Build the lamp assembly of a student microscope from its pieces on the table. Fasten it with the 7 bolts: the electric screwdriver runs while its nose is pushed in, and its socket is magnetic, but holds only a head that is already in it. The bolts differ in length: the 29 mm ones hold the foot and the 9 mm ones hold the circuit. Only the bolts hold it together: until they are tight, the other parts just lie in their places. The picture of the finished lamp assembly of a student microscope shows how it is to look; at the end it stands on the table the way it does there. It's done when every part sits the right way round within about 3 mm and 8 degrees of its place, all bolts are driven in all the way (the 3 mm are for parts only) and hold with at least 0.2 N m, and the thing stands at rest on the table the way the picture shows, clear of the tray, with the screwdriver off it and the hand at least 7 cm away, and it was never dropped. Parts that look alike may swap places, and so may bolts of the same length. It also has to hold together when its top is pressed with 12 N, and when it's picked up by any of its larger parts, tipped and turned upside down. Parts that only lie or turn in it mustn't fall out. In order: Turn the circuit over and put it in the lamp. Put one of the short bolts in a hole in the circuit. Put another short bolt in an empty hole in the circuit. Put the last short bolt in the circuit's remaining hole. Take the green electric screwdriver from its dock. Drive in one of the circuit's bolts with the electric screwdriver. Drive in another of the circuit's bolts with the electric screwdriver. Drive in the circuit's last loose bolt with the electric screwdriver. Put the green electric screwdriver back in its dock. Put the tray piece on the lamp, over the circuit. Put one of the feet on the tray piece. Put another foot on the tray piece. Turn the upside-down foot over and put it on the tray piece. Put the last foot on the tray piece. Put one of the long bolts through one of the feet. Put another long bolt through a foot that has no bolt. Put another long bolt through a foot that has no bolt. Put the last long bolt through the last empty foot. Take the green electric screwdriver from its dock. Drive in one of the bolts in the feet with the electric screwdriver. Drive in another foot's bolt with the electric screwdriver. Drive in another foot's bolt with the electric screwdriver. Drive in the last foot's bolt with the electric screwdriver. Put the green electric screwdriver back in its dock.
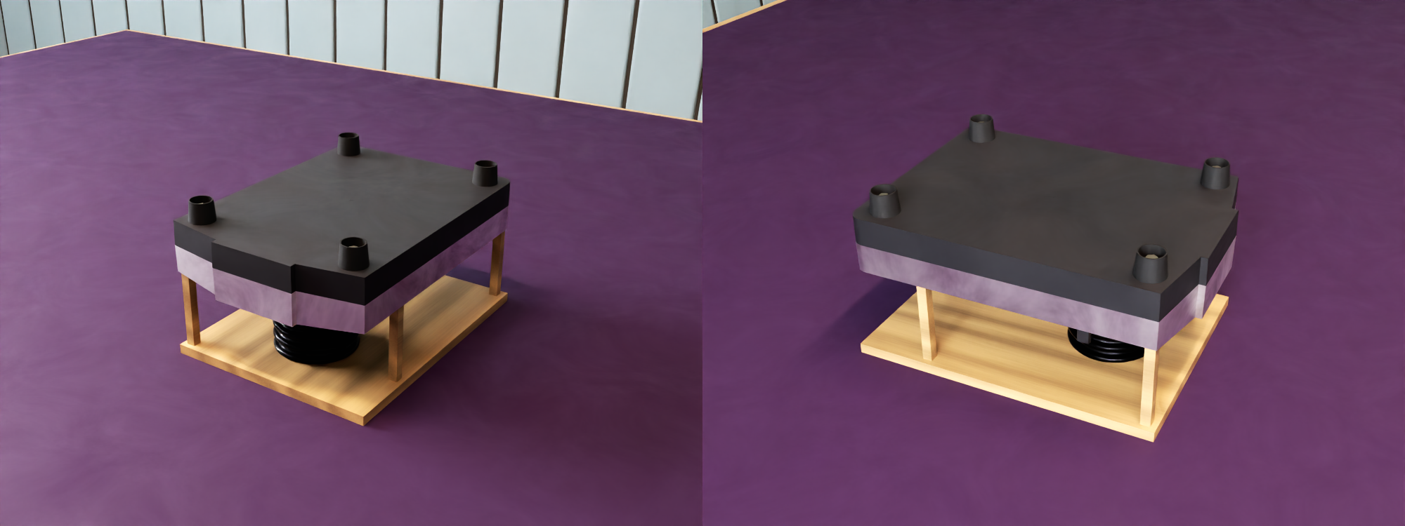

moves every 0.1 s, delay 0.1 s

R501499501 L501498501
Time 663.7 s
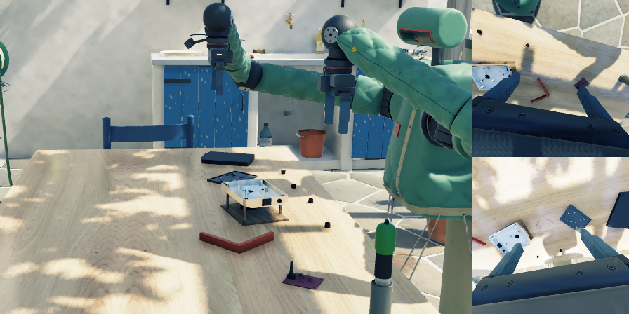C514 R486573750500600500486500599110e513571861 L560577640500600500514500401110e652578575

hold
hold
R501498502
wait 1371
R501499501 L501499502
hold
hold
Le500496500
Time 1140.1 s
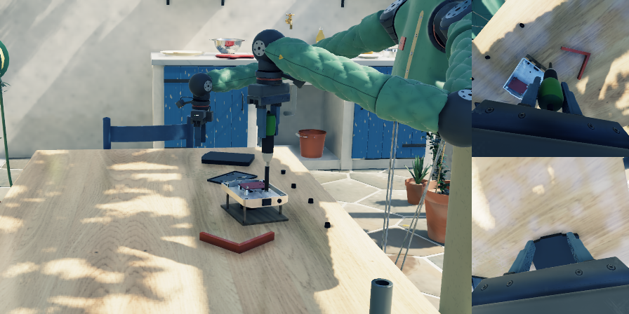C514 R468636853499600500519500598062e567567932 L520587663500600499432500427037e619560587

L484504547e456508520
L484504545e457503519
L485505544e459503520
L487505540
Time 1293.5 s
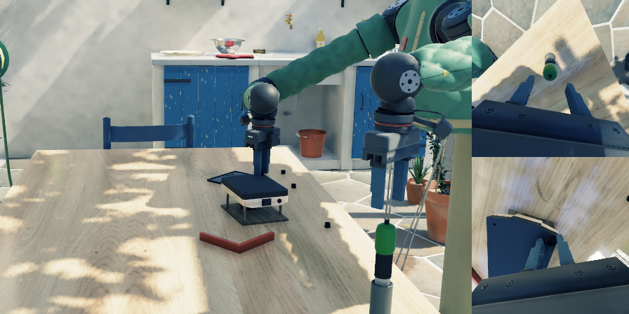C514 R519627717499600499563501578024e526586843 L567589530500600500432500427059e684511577

R500492501
R500488501
R501486501
R501485501e495492493
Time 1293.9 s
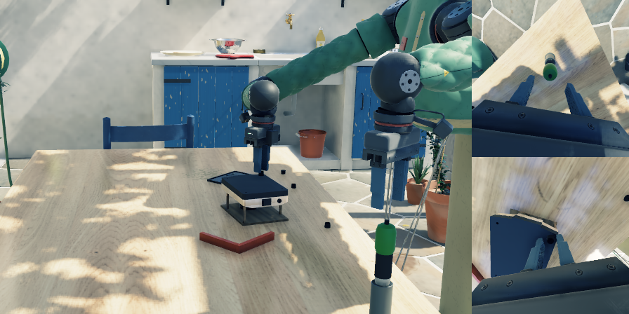C514 R519624717499600499563501578024e525585843 L567589530500600500432500427059e684511577

R501488501
R501491501
R501494501
R501497501
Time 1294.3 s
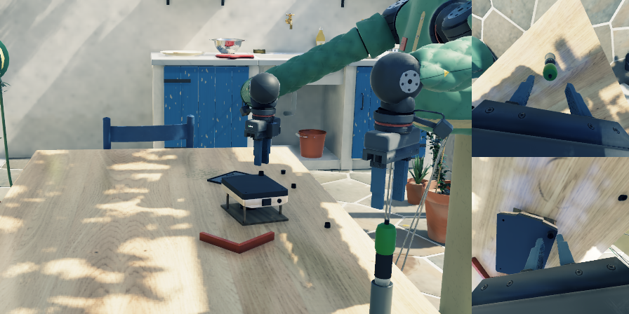C514 R519619717499600499563501578024e524582843 L567589530500600500432500427059e684511577

hold
hold
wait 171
R502497503
R504495507
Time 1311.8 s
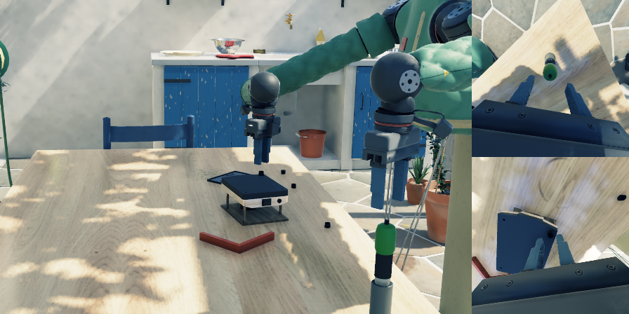C514 R519619717499600499563501578024e524582843 L567589530500600500432500427059e684511577

R509494515
R514493524500500499504
R518495532
R521498537
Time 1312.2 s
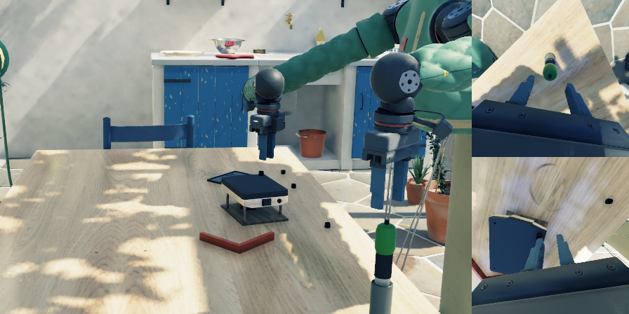C514 R524617725499600499563501578024e525583848 L567589530500600500432500427059e684511577

R522503538500500500497e508503531
R522508537
R522513536
R521517535
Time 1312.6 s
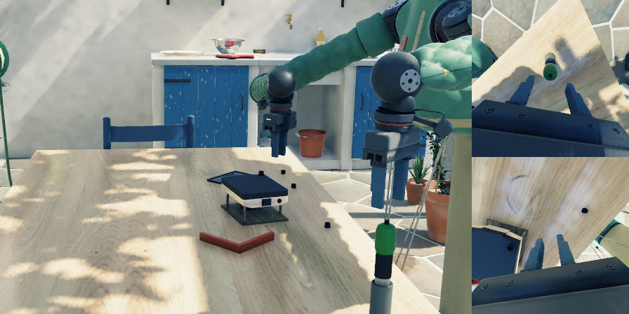C514 R534619741499600499563501578026e529584864 L568589531500600500432500427059e684511577

R519521533
R518524532
R517526530e515508526
R514525524500500499500
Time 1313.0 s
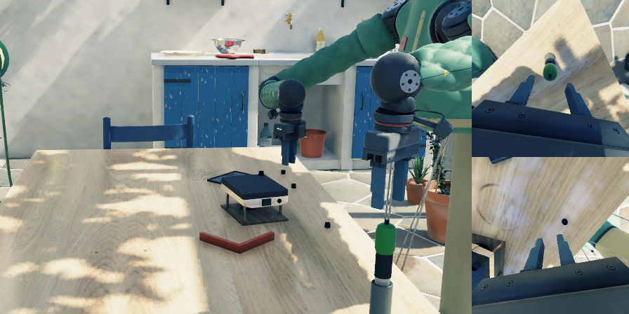C514 R542630755499600499563501578026e537589879 L567589530500600500432500427059e684511577

R511520518
R508514512
R504507507
R501502503
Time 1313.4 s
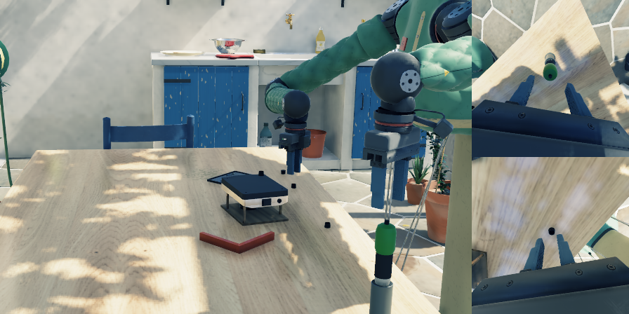C514 R547638761500600499563500578026e543591887 L568589530500600500432500427059e684511577

hold
R501499501
hold
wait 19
R501501501
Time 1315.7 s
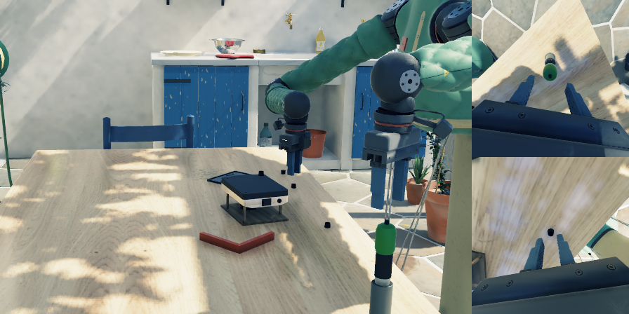C514 R547638761500600499563500578026e544592888 L567589530500600500432500427059e684511577

R501504501
R501508501
R501512501
R501513501e501503497
